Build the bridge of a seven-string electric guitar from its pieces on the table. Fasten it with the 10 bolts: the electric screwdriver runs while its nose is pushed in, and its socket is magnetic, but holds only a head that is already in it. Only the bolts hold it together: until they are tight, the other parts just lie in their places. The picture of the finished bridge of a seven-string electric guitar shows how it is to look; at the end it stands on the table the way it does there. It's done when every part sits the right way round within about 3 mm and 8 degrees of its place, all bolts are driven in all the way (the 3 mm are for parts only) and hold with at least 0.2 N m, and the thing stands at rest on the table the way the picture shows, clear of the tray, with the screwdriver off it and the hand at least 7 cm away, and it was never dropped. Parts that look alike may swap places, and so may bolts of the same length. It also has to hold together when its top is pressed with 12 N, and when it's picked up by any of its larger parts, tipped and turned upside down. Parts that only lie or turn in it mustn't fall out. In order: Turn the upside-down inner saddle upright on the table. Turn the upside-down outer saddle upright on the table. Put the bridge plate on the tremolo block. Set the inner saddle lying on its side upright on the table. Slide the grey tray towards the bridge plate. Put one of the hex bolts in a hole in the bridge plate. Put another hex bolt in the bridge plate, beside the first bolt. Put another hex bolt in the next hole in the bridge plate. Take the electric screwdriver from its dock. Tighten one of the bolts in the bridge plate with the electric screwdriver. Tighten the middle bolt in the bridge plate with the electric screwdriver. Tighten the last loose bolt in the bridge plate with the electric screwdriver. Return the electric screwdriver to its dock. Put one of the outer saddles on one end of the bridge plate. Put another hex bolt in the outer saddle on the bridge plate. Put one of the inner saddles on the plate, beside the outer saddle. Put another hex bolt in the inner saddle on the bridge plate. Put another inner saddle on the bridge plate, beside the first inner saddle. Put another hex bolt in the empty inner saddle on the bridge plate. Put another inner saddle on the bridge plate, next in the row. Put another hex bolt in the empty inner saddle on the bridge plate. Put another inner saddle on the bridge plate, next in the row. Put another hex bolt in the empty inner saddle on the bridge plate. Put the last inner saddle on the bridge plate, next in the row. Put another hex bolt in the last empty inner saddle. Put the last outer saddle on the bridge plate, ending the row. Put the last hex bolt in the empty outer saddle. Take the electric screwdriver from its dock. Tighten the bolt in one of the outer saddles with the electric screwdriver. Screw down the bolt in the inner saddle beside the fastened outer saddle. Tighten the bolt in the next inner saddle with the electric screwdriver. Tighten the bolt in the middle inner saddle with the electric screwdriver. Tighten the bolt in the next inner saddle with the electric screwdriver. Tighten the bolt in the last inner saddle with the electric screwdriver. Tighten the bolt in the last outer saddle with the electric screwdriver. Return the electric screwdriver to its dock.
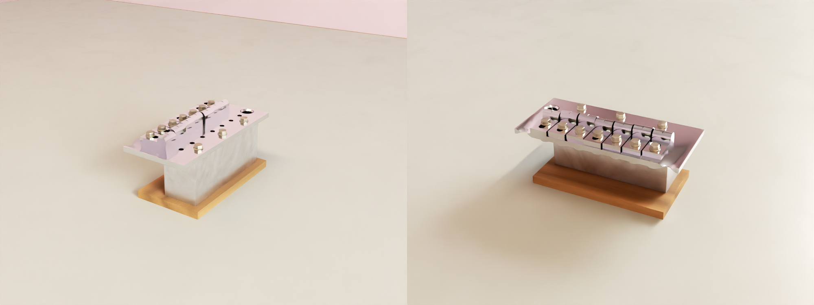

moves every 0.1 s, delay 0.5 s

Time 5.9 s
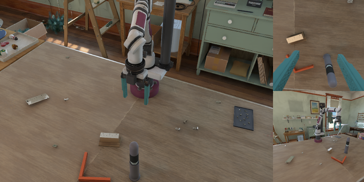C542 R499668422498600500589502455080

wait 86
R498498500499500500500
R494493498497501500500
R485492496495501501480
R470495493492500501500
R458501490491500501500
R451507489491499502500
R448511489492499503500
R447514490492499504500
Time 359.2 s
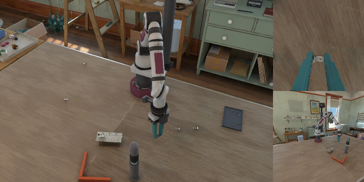C542 R519720419500600494585503553023

R469499501500535500500
R469500500500535499500
R470501501500536499500
R470502502501536500500
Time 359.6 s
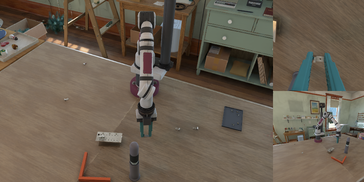C542 R509719419499600495600501508023

R469502502501536500500
R469502502500536499500
R470504503500535499500
R471506504501534500500
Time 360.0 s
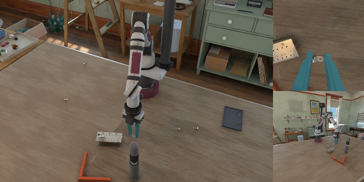C542 R497719419498600496589500455023

R472508504501531500500
R475510504501526500500
R480510504501519500500
R487510502501511500500
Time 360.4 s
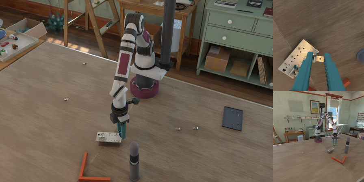C542 R483720419499600498547499412023

R494509501501505500500
hold
hold
hold
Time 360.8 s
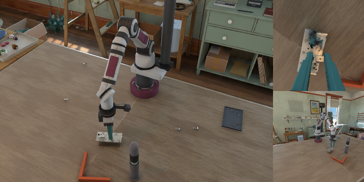C542 R471724420500600500503500400023

hold
hold
hold
hold
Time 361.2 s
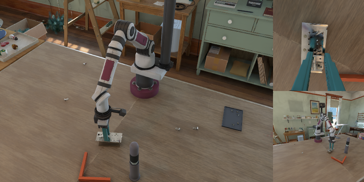C542 R467727420500600501492501400023

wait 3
R499502500
R499505500
R500506500
R500506500
R500504500
hold
hold
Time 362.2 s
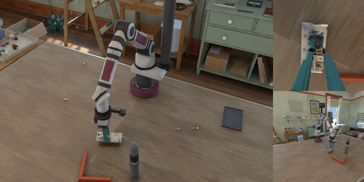C542 R467728420500600501492501400023

hold
hold
hold
R499500500
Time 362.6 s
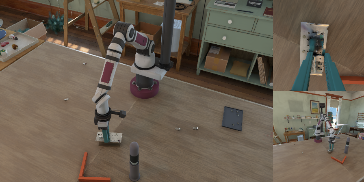C542 R467730420500600501492501400023

R499501501
R500503501
R500503500
R500502500
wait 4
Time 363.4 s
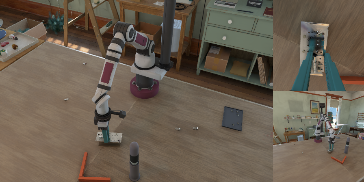C542 R467730420500600501492501400023

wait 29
R500502500500500500515
R500502500500500500507
hold
hold
hold
hold
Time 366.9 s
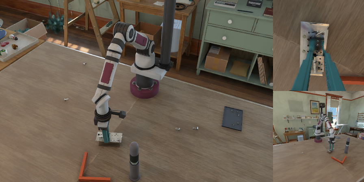C542 R467730420500600502492502400023

R500501500
R500494500
R502486500
R510477497499498500500
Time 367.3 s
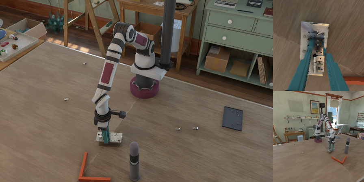C542 R467730420500600502492502400030

R521473494498496501493
R535477491499495501500
R546486490500495500500
R553492489500494499500
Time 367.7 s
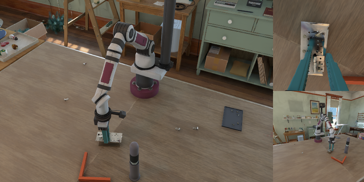C542 R467729420500600502492502400030

R556494490501494498500
R557497493501494498500
R557498495501494499500
R556500497501494499500
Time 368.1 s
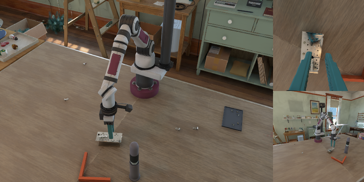C542 R476719418498600500497500400023

R555501499501494499500
R554502500501494499500
R554502501501494499500
R555503504501494499500
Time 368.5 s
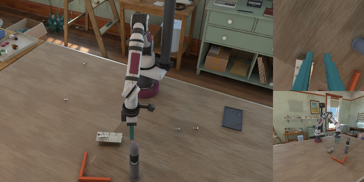C542 R499716414499600500505500400023

R557504506501494498500
R556504509500494498500
R554503511500494499500
R552504512500495499500
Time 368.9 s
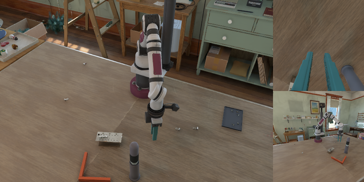C542 R523716413498600502514502401023

R552505513500495499500
R553505516500495499500
R553504518500495499500
R554505520500495498500
